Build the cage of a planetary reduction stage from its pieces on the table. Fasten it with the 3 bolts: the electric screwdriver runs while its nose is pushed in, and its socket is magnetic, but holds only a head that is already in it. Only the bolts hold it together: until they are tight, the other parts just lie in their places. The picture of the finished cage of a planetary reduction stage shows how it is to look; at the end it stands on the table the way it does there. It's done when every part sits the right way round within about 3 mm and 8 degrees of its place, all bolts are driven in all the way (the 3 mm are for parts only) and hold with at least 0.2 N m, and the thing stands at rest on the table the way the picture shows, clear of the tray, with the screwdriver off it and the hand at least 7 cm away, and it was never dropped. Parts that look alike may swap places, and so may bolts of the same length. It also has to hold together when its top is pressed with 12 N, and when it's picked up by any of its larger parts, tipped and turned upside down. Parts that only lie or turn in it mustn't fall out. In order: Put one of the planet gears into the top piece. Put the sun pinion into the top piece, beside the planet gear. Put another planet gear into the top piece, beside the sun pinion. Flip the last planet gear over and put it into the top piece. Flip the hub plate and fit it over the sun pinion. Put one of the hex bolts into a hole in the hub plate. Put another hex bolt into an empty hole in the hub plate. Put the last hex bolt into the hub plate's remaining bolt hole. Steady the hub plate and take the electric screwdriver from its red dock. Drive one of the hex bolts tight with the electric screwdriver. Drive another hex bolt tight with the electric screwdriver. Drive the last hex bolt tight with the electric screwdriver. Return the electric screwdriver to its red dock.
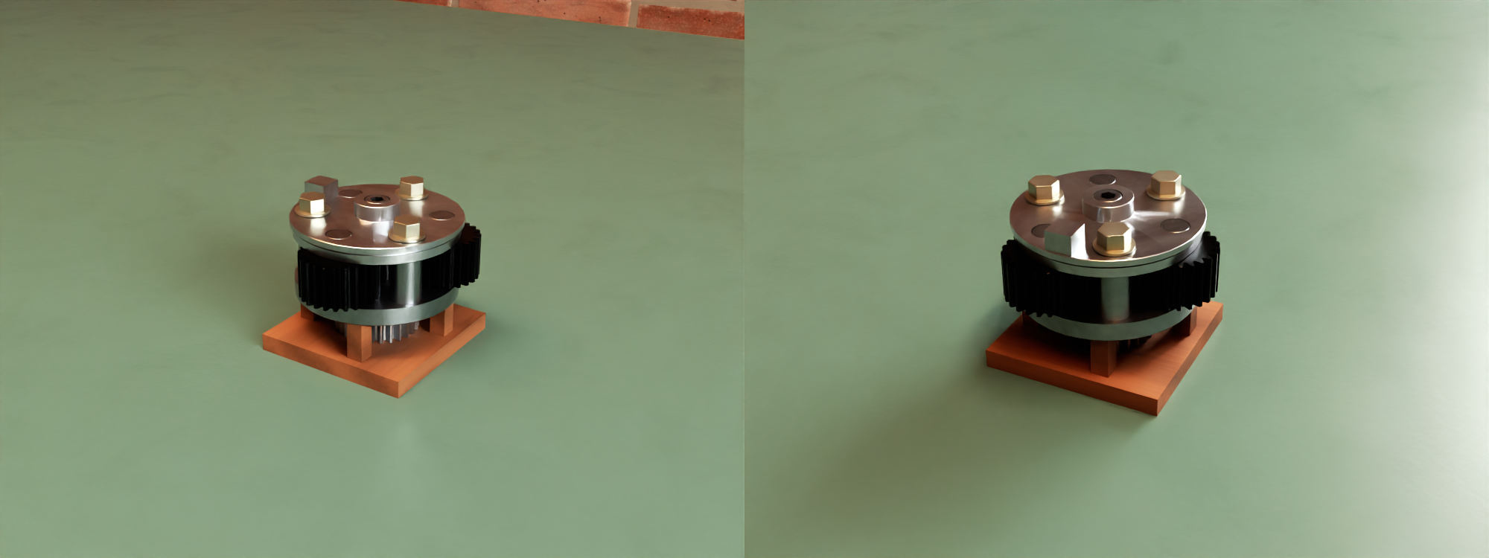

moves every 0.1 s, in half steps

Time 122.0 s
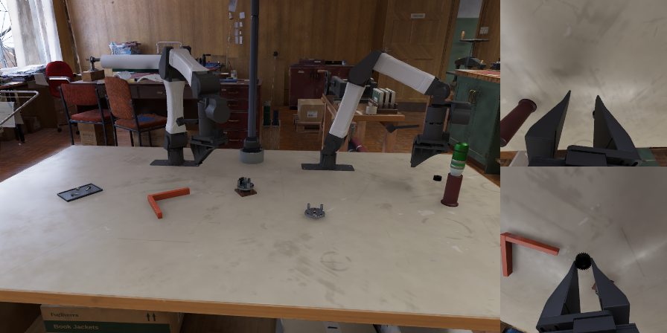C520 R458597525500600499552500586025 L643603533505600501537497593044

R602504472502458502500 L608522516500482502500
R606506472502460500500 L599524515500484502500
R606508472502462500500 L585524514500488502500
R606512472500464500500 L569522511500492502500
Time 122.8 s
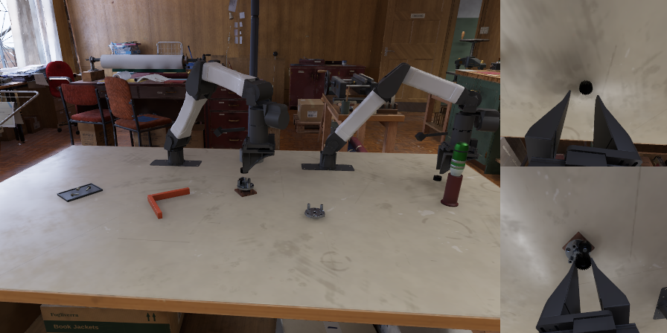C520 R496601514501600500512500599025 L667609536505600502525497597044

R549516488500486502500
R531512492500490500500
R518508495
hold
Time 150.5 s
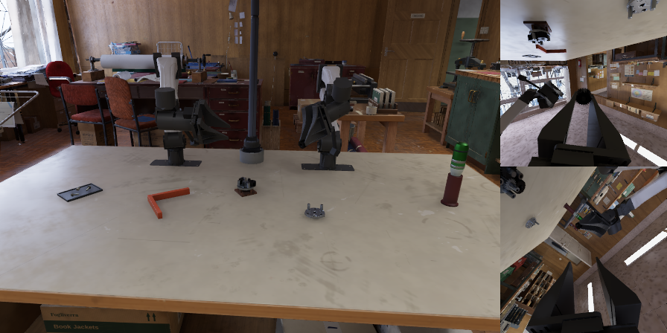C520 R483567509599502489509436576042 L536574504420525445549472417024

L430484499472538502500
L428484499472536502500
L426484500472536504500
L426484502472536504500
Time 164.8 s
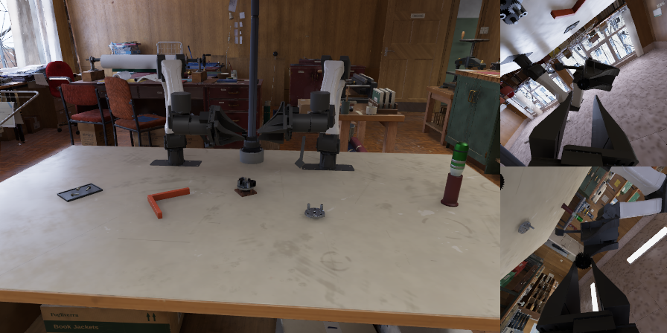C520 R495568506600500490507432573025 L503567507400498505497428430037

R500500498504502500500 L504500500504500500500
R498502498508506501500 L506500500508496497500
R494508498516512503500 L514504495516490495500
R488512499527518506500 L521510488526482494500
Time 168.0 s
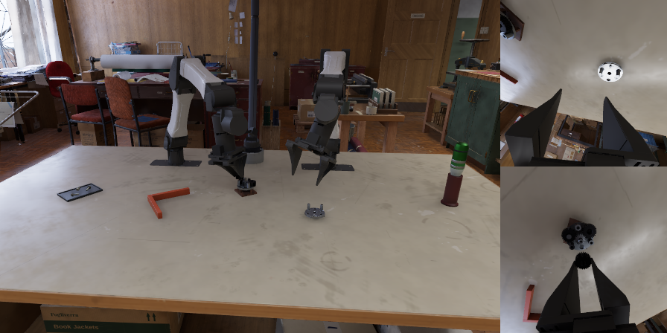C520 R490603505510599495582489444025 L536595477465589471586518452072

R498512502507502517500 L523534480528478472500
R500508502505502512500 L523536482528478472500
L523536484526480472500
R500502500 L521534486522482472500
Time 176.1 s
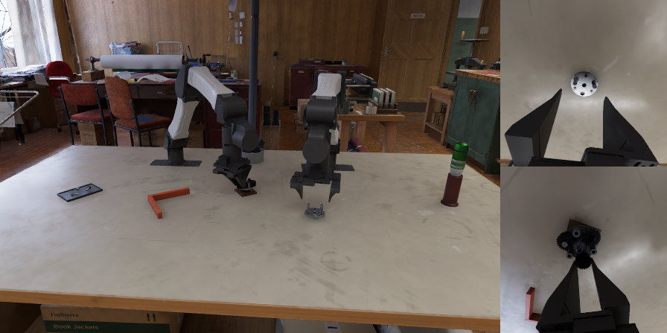C520 R491610505498600501583502444025 L543607471502600495597497475072

R502500500
R504500502
R504500502
R504500504
hold
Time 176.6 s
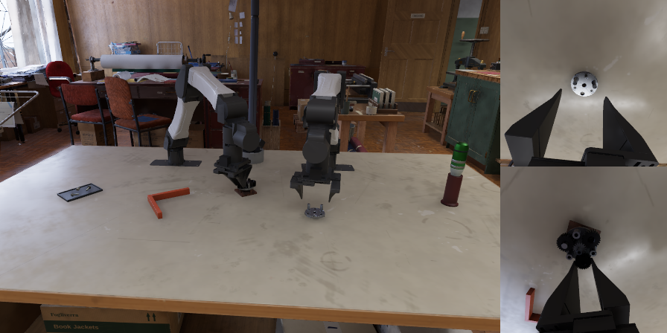C520 R491610505499600501583502444025 L543607471502600495597497475072

hold
R502500502
hold
hold
hold
hold
hold
hold
hold
hold
hold
hold
hold
hold
hold
hold
hold
hold
hold
hold
hold
hold
hold
hold
hold
hold
hold
hold
hold
hold
hold
R502498500
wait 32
R502500500
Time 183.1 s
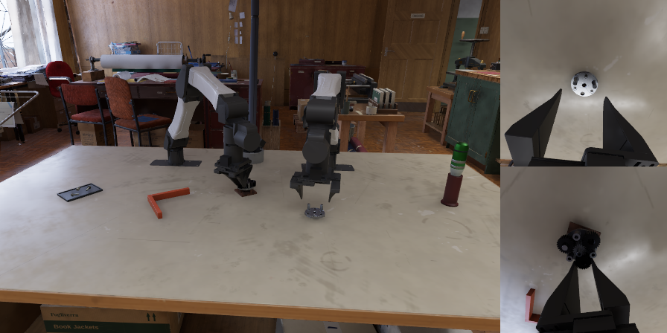C520 R492610506498600501583502444025 L543607470502600495597497475072

R500500500500502500514
R500500500500502500505
hold
R502496500
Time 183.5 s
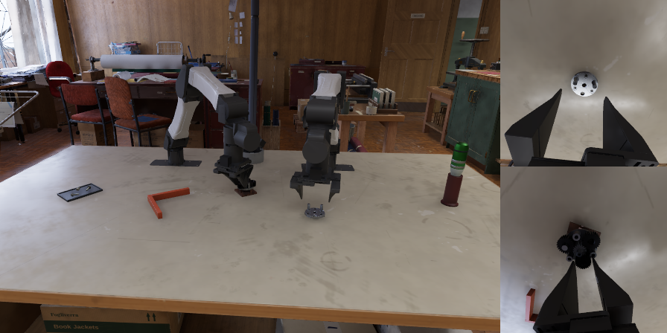C520 R492610506498600501583502444030 L543607470502600495597497475072

R502490500
R500476498
R500462500
R500458500
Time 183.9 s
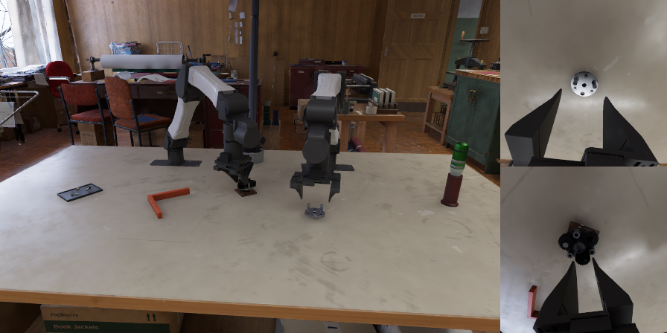C520 R492607505498600501583502444030 L543607470502600495597497475072

R500464500
R502478502
R500488500
hold
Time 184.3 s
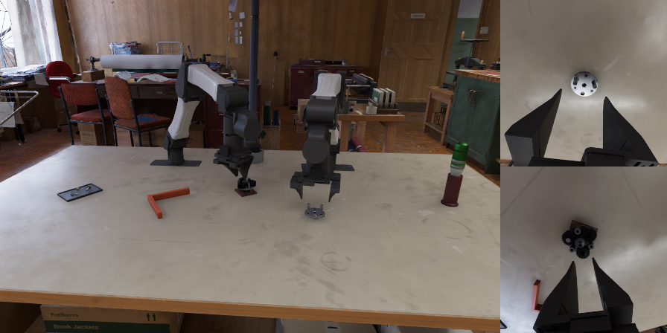C520 R492603505498600501582502443030 L543607470502600495597497475072

hold
hold
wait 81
L502506502
L502514502
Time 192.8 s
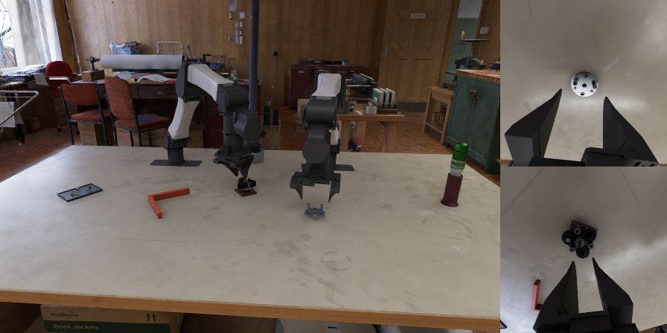C520 R492602505498600501582502443030 L543607471502600495597497475072

L500526500
L500536496
L500540496
L498536498
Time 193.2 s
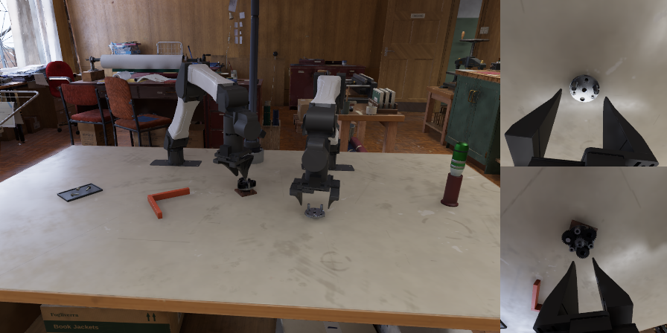C520 R492602505498600501582502443030 L543612470502600495597497475072

L500530500
L502524500
L500520500
L500514498
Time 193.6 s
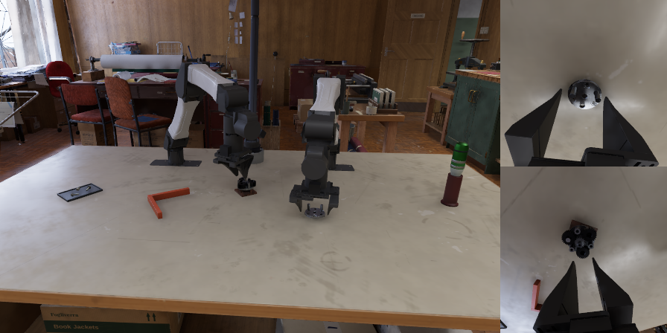C520 R492602505498600501582502443030 L542617470502600495597497475072

hold
L500506500
L500504500500500500472
L502504500
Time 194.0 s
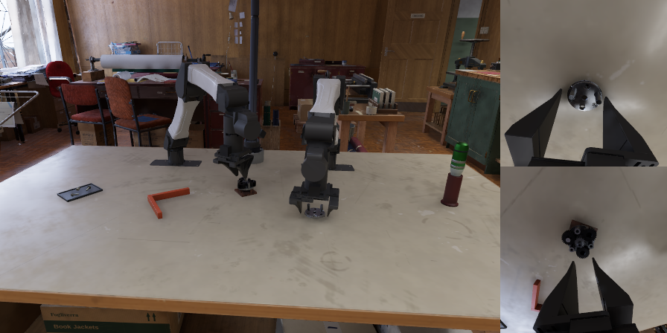C520 R492602505498600501582502443030 L543618470502600495597497475072

hold
hold
hold
hold
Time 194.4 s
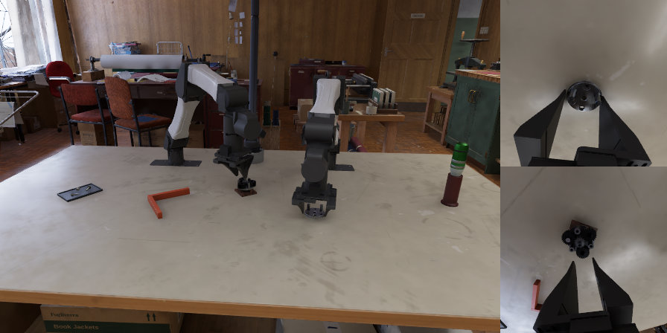C520 R492602505498600501582502443030 L543618470502600496597497475056

L500502498500500500500
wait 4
L498498500
L498490500
L500476500
L500460500
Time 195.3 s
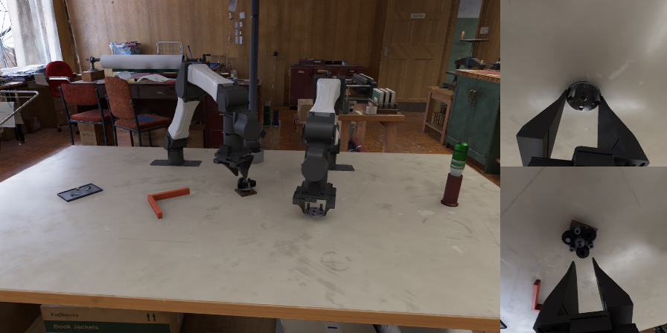C520 R492602505498600501582502443030 L543616470502600496597497475056

L498454502
L498462502
L500474502
hold
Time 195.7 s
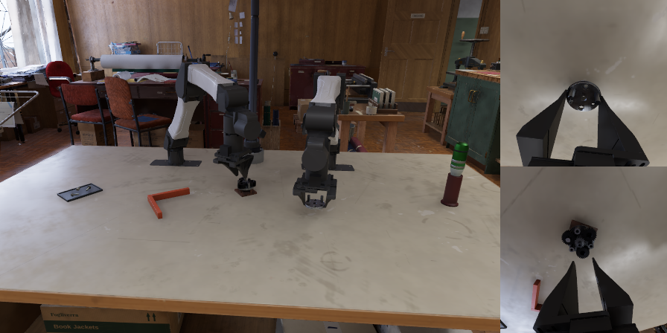C520 R492602505498600501582502443030 L543610470502600496597497475056

hold
hold
hold
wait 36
R500496502500500498540 L498492504
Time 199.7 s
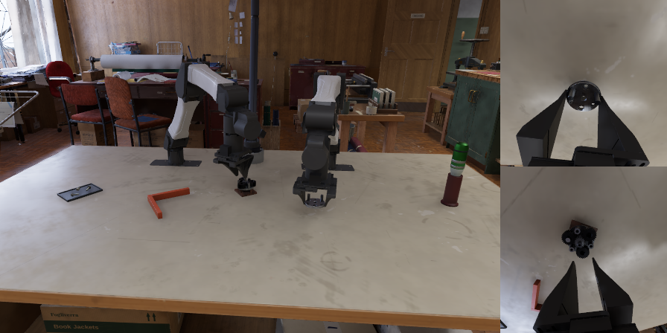C520 R492602505498600501582502443030 L542610470502600495597497475056

R500492502497500492540 L496486504496502504500
R502488502495500484537 L490478507491506511500
R500482500492500473500 L483468513485512519500
R498476500489500463500 L475460518480518524500
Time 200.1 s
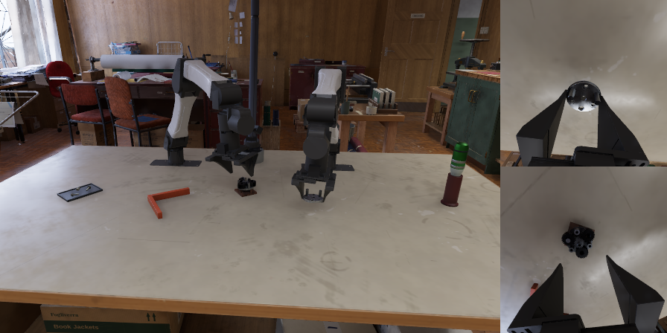C520 R491600505511599497582490443075 L540606472494599489595503470056

R498474500487498459500 L471458520476522526500
R498474500485496459500 L469460520476524526500
R496472500483494459500 L469462520474524526500
R494472500483494461500 L467464521474526526500
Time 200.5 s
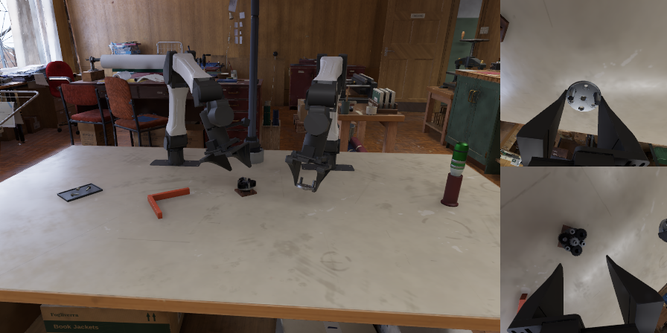C520 R491595505536592488576463447075 L535599476475594476589512455056

R492472501481492461500 L468464522474526526500
R492472501477492464500 L468466522472526524500
R492472503475490464500 L468466522472526522500
R490472501473490464500 L466466523472528522500
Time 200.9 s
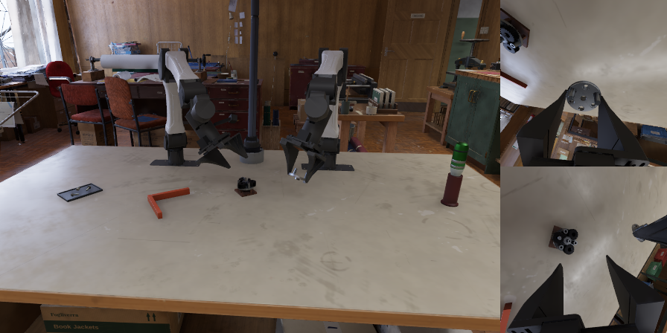C520 R489590506558579479567440457075 L530593480458584466578515440056

R490472503473488466500 L465466521470528522500
R490472503472488468500 L465466521470528522500
R490474501470486470500 L465468521469528520500
R490474501468486472500 L463468521469528520500
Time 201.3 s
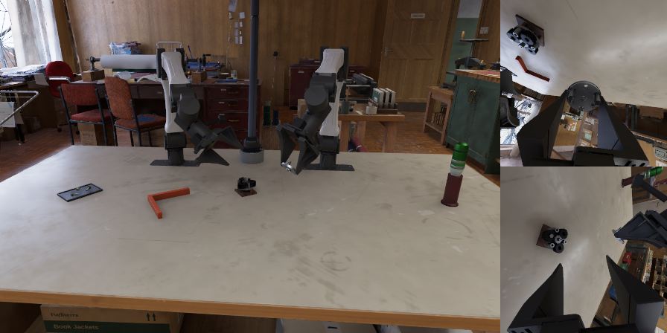C520 R487586506574561471556421475075 L524588485442571461565512425056

R490472503468484472500 L463470521469528518500
R488472505466484474500 L463470521467530519500
R488474505466484476500 L464470523467530519500
R488474503464484479500 L464468523467530519500
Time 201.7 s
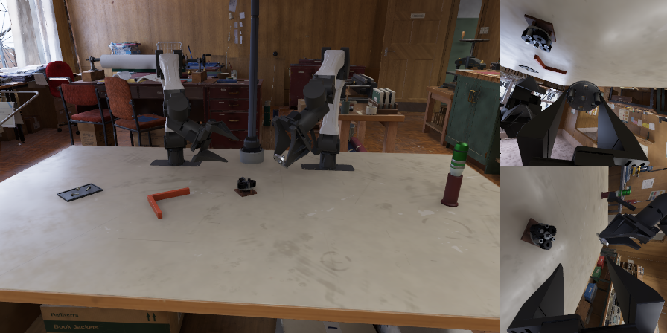C520 R485581506585542468543410497075 L518583489428557461550503413056

R488474503464482479500 L466468523467528519500
R488474505462482481500 L466468523465528519500
R488474507463480483500 L464468523465528517500
R490474507463480485500 L464468523465528517500
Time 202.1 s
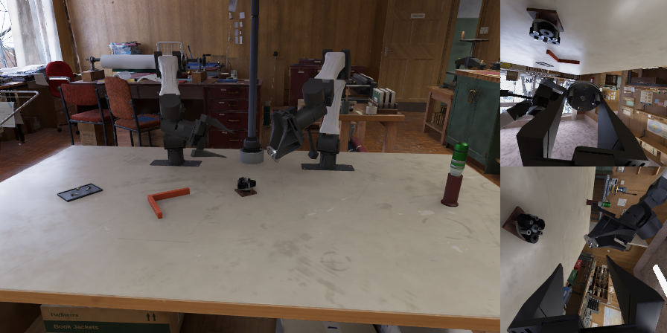C520 R483576507593524471531408523075 L512579494417542464535490407056

R490474505461480487500 L464470523465528517500
R490476505463480489500 L464470523465530517500
R492476507463478489500 L465470521463528517500
R494478506463476491500 L465470521463528517500
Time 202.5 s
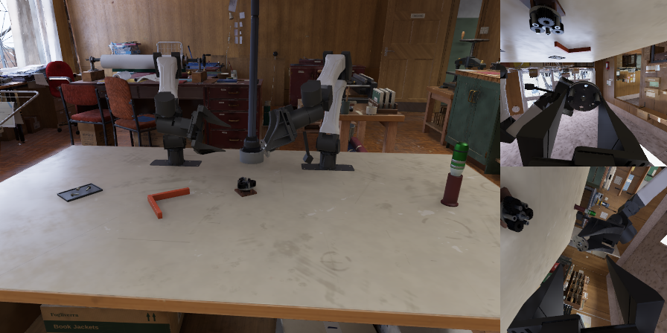C520 R481571508597510479519414548075 L506575498408528472520473406056

R498478506465478493500 L466470523463528517500
R500480504469480494500 L464470523463528517500
R502484504475482494500 L464472523461528517500
R504490502480484496500 L463472521461526515500
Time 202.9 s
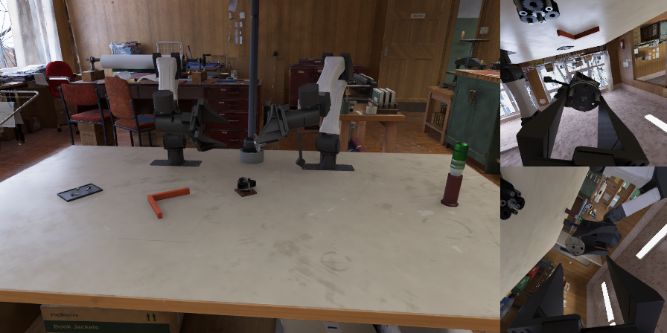C520 R482568509599503490509424564075 L500572503402514484508455411056

R504494502486490497500 L465474521463526515500
R502496500492494499500 L465474521463526515500
L467478519465524515500
L471478516467522515500
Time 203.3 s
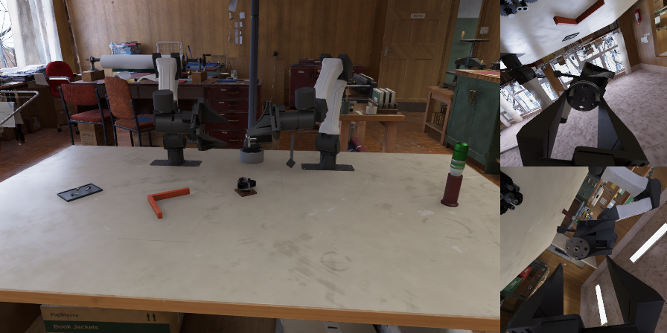C520 R482568509600502494506426567075 L494569506400504497500439421056

L475482514473518512500
L481484511477514510500
L486486507483510507500
L490488505486506507500
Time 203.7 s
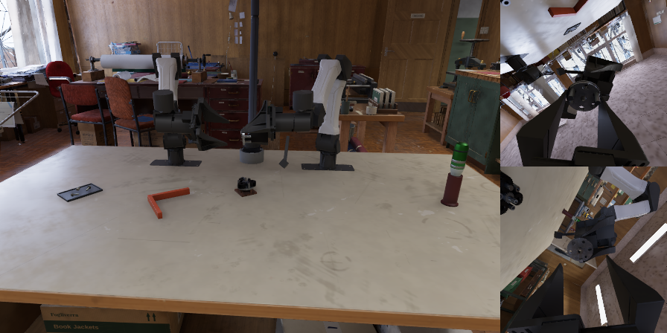C520 R482568509600502494506426567075 L491568508400500505497431428056

L494490502490504505500
hold
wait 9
R500500500498498500500
hold
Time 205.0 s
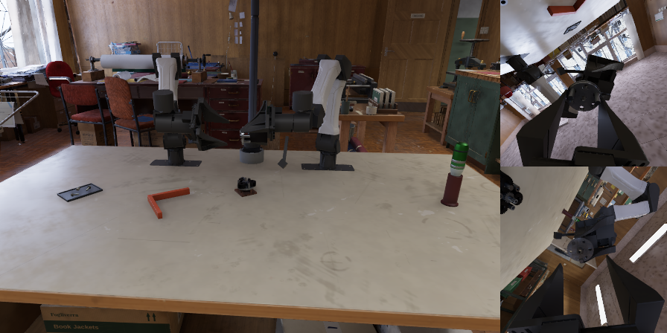C520 R482567509600502494506427568075 L490568508400499505497430428056

hold
R500500502
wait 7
R502500502500500500497
R506502500
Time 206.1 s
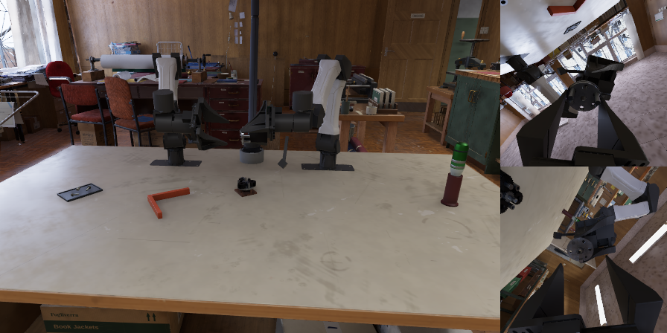C520 R482567509600502494506427568072 L490568508400499505497430428056

R514502499
R524504496502498498500
R530506494504500498500
R533506491504500496500
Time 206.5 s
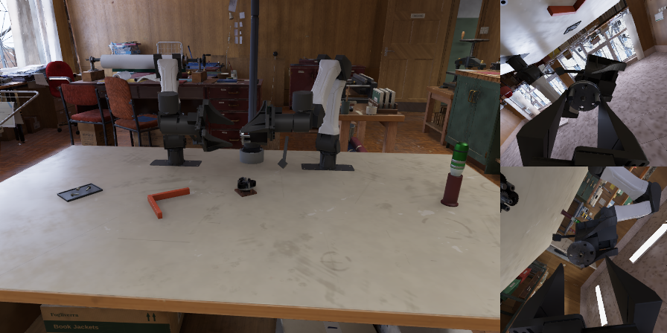C520 R487568508600501494505426567072 L490568508400499505497430428056

R534506493504500496500
R526504494
R516502497
R510500497
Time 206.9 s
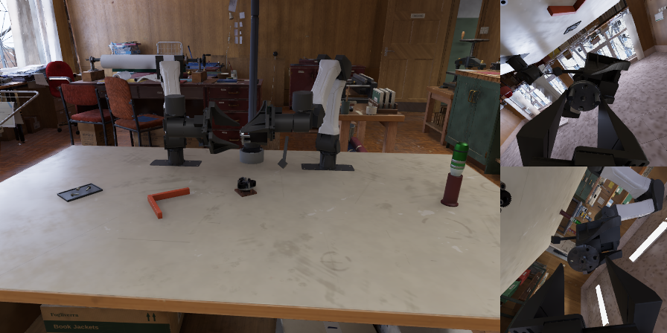C520 R491569507600500495503425566072 L490568508400499505497430428056

hold
hold
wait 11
R506500498
R510500497
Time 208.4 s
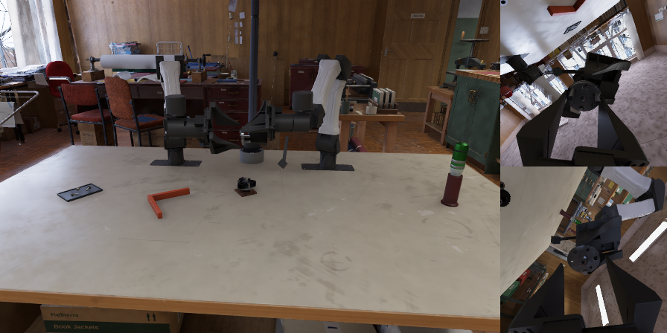C520 R491569507600500495503425566072 L490568508400499505497430428056

R514498497
R514498497
R512498497
hold
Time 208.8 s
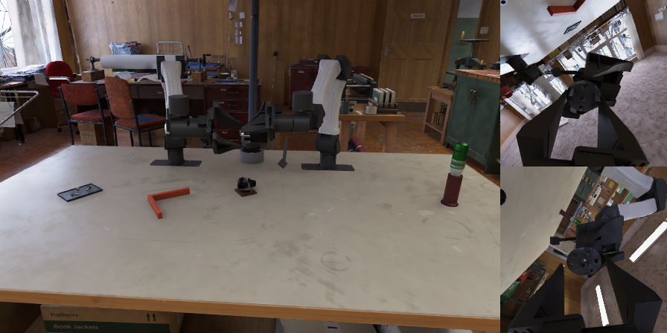C520 R494569507600500495503425566072 L490568508400499505497430428056

hold
hold
R502500498502500500472
hold
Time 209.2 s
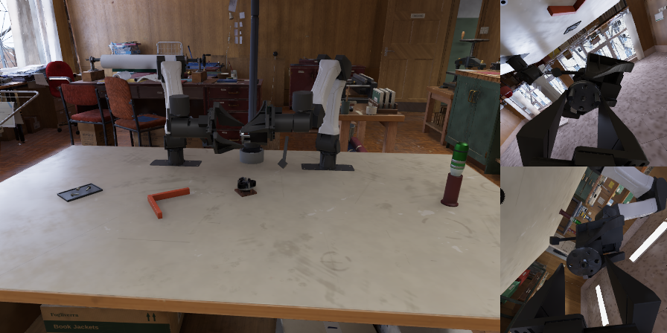C520 R494569507600500495503425566059 L490568508400500505497430428056

hold
hold
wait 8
L500490500494502502514
L500490500494502502512
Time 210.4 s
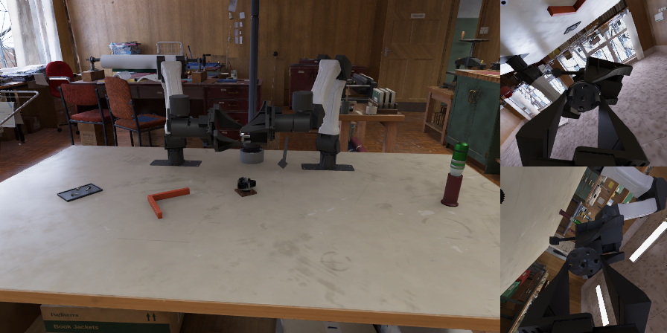C520 R494569507600500495503425566056 L491568508400500505497430429067

L498490500
hold
L500492500
L506494502
